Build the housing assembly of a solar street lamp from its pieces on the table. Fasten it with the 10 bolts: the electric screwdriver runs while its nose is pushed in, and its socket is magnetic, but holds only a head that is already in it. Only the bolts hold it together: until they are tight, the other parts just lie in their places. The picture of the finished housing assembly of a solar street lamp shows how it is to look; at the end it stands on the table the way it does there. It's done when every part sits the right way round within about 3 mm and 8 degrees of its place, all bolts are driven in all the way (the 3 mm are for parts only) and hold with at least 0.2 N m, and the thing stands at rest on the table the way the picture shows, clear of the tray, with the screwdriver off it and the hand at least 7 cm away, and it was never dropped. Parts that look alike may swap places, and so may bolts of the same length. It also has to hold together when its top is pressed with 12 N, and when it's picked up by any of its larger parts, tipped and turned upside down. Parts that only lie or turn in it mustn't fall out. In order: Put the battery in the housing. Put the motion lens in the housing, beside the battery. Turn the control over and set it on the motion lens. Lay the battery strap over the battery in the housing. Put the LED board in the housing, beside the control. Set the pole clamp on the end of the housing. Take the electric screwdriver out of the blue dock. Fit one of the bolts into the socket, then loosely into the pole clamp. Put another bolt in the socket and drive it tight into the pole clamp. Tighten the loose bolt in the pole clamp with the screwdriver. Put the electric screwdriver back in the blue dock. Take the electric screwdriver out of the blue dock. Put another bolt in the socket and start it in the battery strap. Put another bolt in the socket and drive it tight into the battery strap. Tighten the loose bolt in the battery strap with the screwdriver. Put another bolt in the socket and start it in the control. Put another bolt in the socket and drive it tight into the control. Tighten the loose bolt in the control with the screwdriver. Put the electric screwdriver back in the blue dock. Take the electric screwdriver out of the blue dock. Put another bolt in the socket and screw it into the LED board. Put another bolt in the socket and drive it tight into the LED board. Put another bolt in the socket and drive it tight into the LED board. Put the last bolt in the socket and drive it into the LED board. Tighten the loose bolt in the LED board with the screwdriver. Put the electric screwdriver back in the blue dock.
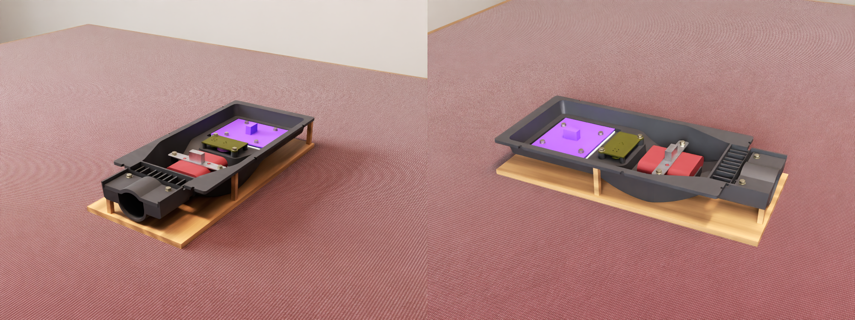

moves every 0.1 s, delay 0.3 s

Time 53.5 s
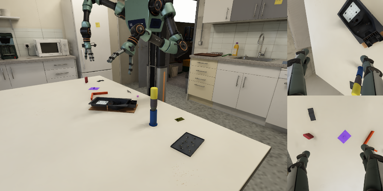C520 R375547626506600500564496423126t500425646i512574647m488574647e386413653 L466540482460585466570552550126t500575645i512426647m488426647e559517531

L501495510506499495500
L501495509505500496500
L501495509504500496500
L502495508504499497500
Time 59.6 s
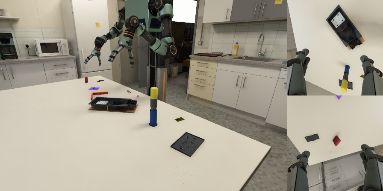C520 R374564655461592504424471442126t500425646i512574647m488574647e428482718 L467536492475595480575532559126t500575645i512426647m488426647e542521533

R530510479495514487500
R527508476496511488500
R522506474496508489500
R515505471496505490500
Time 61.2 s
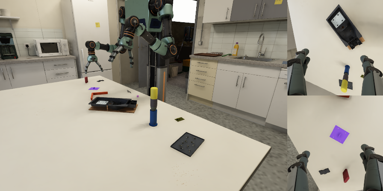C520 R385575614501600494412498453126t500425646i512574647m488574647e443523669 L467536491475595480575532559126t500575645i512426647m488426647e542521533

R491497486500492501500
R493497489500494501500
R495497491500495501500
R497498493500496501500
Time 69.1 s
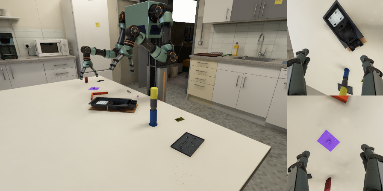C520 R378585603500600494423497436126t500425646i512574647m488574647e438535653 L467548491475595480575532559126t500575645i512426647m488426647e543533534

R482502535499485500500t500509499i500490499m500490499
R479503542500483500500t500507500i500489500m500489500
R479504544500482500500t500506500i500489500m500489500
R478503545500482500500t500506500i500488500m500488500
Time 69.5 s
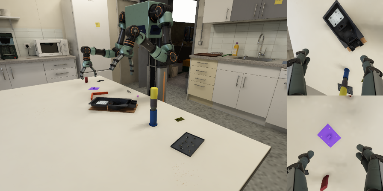C520 R375586610501600494431496428108t500437646i512562647m488562647e436534659 L467548491475595480575532559126t500575645i512426647m488426647e543533534

R478503545500482500500t500507500i500489500m500489500
R477502546500481500500t500507500i500496500m500496500
R478503546500481500500t500508500i500495500m500495500
R478503545499482500500t500509500
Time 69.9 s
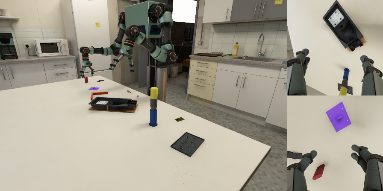C520 R366588628502600494451496413086t500445646i512548647m488548647e428528675 L467548492475595480575532559126t500575645i512426647m488426647e543533534

R478504544499482500500t500499500i500498500m500498500
R479505545500482500500t500505499i500492499m500492499
R482505541500483501500t500514498i500486498m500486498
R485506534500486501500t500521497i500483498m500483498
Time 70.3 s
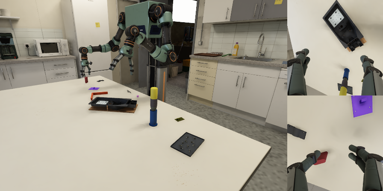C520 R358589644504600494472496404072t500453646i512543647m488543647e422519689 L467548492475595480575532559126t500575645i512426647m488426647e543533533

R490510522500491501500t500499501i500505501m500505501
R496513510500496500500t500492501
R500512501
R501508499i500505500m500505500
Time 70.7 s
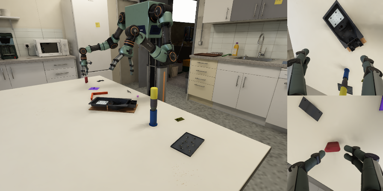C520 R349592663505600495497495400043t500469644i512528645m488529645e418512695 L467548492475595480575532559126t500575645i512426647m488426647e543533534

R502503499
hold
hold
R501499500
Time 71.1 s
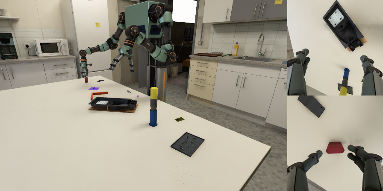C520 R348597664505600495499495400065t500458645i512540647m488540647e418514693 L467548492475595480575532559126t500575645i512426647m488426647e542533534

hold
hold
hold
hold
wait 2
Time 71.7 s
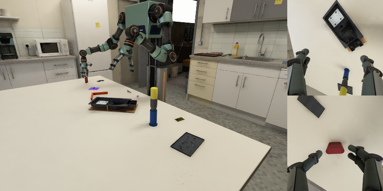C520 R348597664505600495499495400066t500458645i512541647m488541647e418514692 L467548492475595480575532559126t500575645i512426647m488426647e542533534

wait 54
R501497500
R501489500
R501484500
R501491500501500500500
R501502500
R501509500
R501508500 L501499500
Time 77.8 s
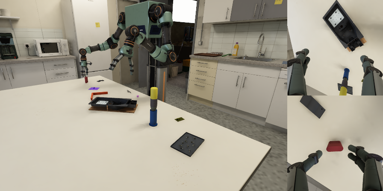C520 R348593664505600495499495400066t500458645i512541647m488541647e418513694 L467548492475595480575532559126t500575645i512426647m488426647e542533534

R502505500
R502501500500500501500
R501499501
hold
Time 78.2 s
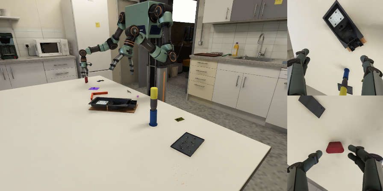C520 R348596664505600496499496400066t500458645i512541647m488541647e418514693 L467548492475595480575532559126t500575645i512426647m488426647e542533534

hold
hold
hold
hold
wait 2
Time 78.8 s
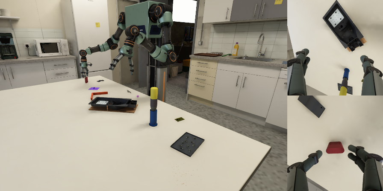C520 R348597664504600496499496400066t500458645i512541647m488541647e418514693 L467548492475595480575532559126t500575645i512426647m488426647e542533534

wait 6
R502501500
R502509500
R502516501
R501516501
R501511500
R501505500
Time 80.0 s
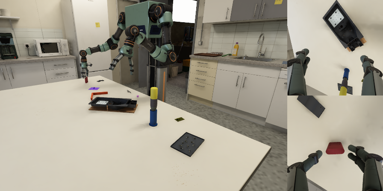C520 R349597664504600496499496400066t500458645i512541647m488541647e418515692 L467548492475595480575532559126t500575645i512426647m488426647e542533534

hold
hold
Rt500505500i500495500m500495500
hold
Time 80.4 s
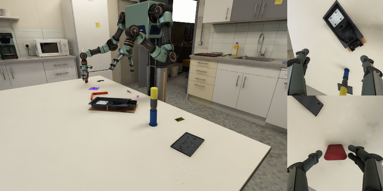C520 R349604664504600496499496400066t500458645i512541647m488541647e418517689 L467548492475595480575532559126t500575645i512426647m488426647e542533534

Rt500505500i500495500m500495500
Rt500505500i500495500m500495500
Rt500505500i500495500m500495500
Rt500505500i500495500m500495500
Rt500505500i500495500m500495500
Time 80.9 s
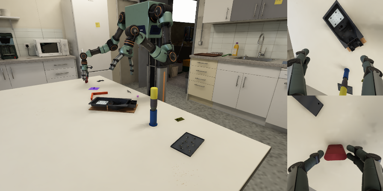C520 R349604664504600496499496400057t500463645i512537647m488537647e419517689 L467548492475595480575532559126t500575645i512426647m488426647e542533534

Rt500505500i500495500m500495500
Rt500499500i500495500m500495500
Ri500494500m500499500
Rt500507499i500496499m500496499
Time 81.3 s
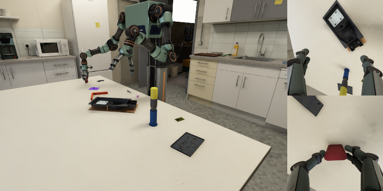C520 R349604664504600496499496400046t500468645i512531647m488531647e419517689 L467548492475595480575532559126t500575645i512426647m488426647e542533534

Rt500516497i500493498m500491498
Rt500523493i500488496m500486496
Ri500486496m500485496
Rt500520493i500484495m500483495
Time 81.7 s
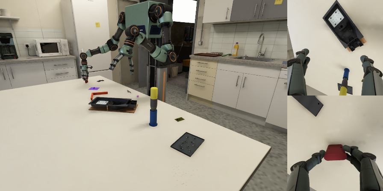C520 R349604664504600496499496400043t500468646i512527647m488528647e419517689 L467548492475595480575532559126t500575645i512426647m488426647e542533534

Rt500519494
Ri500484496
hold
hold
hold
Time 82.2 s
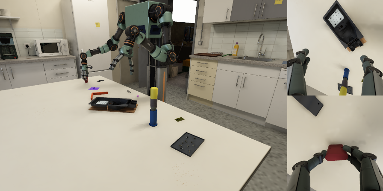C520 R349604664504600496499496400039t500472645i512527646m488528647e419517689 L467548492475595480575532559126t500575645i512426647m488426647e542533534

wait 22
Lt500499500i500501500m500501500
R501495500 L497502499501503500500t500491500i500509500m500509500
R501488500 L490506497502507500500t500488500i500512500m500512500
R501477500 L482510496504512499500t500489500i500511500m500511500
R501467499500501500500 L476511496505516500500t500492500i500511500m500511500
R501470489498505498500 L473510496506518500500t500494500i500511500m500511500
R503483474494511496500 L472510497505519501500t500494500i500511500m500511500
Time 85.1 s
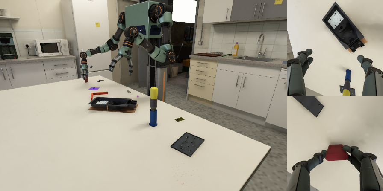C520 R349601664504600496499496400039t500472645i512527647m488528647e419516690 L464550491474595484578530554112t500565646i512436647m488436647e541533533

R505496460492515494500 L471509498505520502500t500494500i500511500m500511500
R506503454491517493500 L471508500505519503500t500493500i500504500m500504500
R507505451491516493500 L471506501505519504500t500492500i500504500m500504500
R508505450492515492500 L472504503505519505500i500499500m500499500
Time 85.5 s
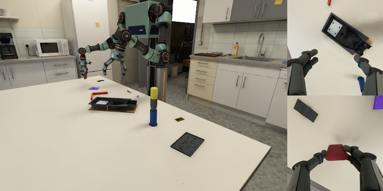C520 R349592657507599490488491401039t500472645i512527647m488528647e417513693 L453554490472596498590527534090t500557646i512449647m488449647e530532531

R509503448492515491500 L472502505504519506500t500497500i500506500m500506500
R510501445492514491500 L470501507504518506500t500488500i500515499m500515499
R510498445493513491500 L470501508504518506500t500478497i500521497m500521497
R511496445493511491500 L470499510504518507500i500514498m500514498
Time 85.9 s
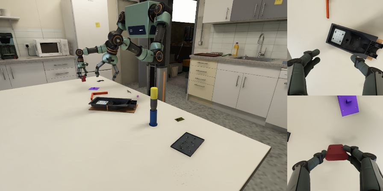C520 R352594636514596476465483408039t500472645i512527647m488528647e416519681 L440557492468594514595531511079t500549646i512453647m488453647e519530529

R512494447494510491500 L472497511503518508500t500508500i500489501m500489501
R514492448494509491500 L472495513503518508500
R514488448495508491500 L473495515503518509500
R513486449495507490500 L473494516503518509500
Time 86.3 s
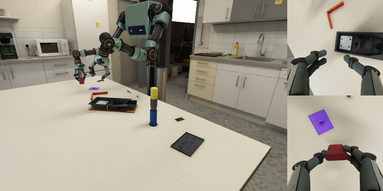C520 R356593612521591464447479418039t500472645i512527647m488528647e414523666 L427557495465589528591539489041t500530644i512471645m488471645e508526528

R514485448495507490500 L474492517503518509500
R516484450496506490500 L474490516503517510500
R518482451497505491500 L475490517503516510500
R520480450497504491500 L476489518503516511500
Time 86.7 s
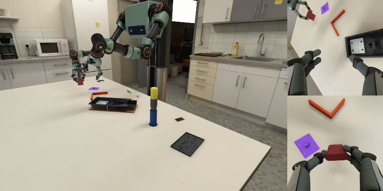C520 R361588590529584454435482426039t500472645i512527647m488528647e413523653 L415555502463583541580551468073t500546646i512456647m488456647e499521527

R521478450497504491500 L478494520502514509500
R521476451498503491500 L481502521501511507500
R520475454498502491500 L485507519501506504500
R521474454498502491500 L491509515
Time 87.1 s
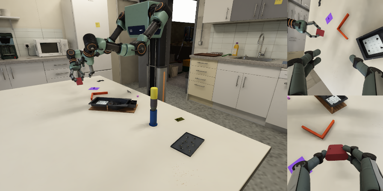C520 R368581569536578449428488431039t500472645i512527647m488528647e413522640 L405551509463576553562563454074t500546646i512455647m488455647e490515526

R522474455499502491500 L496506508500500501500
R523473456500501491500 L500503504
R525472458500500492500
R528471460500500492500
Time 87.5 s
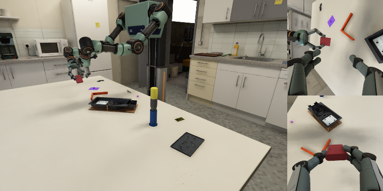C520 R376571549544571445425496434039t500472645i512527647m488528647e413518627 L399554516463573557556567450074t500546646i512455647m488455647e485513529

R529476465500500493500
R527482470501499494500
R522494479
R515502487500500499500
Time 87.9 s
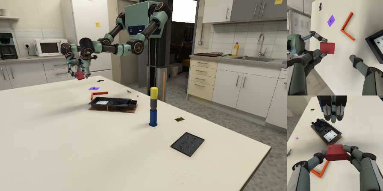C520 R386559531552566445425505434038t500472645i512527647m488528647e414511615 L399555517463573557555567450074t500546646i512455647m488455647e485513530

R509506495
R504502499
hold
hold
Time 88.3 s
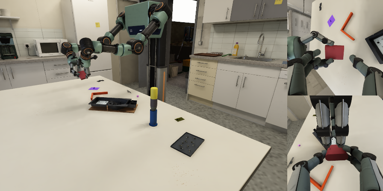C520 R394557523555564447425509434038t500472645i512527647m488528647e416508608 L399555517463573557555567450074t500546646i512455647m488455647e485513530

hold
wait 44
L499503502
L496510505499499500500
L494513507499498500500
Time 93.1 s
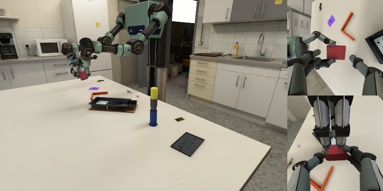C520 R394558523555564446425509434038t500472645i512527647m488528647e417508608 L399555517463573557555567450074t500546646i512455647m488455647e485513529

L494511508
L496509507500499500500
L497507507
L499504505
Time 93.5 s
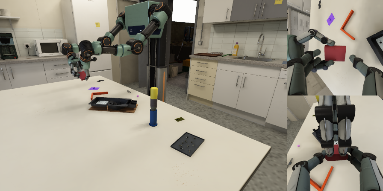C520 R394558523555564446425509434038t500472645i512527647m488528647e417508608 L397558518462574556556566450074t500546646i512455647m488455647e484513531

hold
Ri500485495
Lt500495500i500505500m500505500
hold
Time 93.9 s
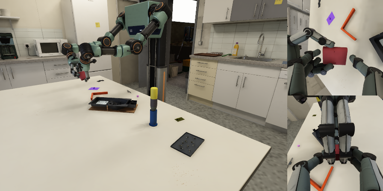C520 R394558523555564446425509434038t500472645i512527647m488528647e417508608 L395562520462574556557566451074t500546646i512455647m488455647e483513532

hold
Ri500485496 Lt500495500i500505500m500505500
Lt500495500i500505500m500505500
Lt500495500i500505500m500505500
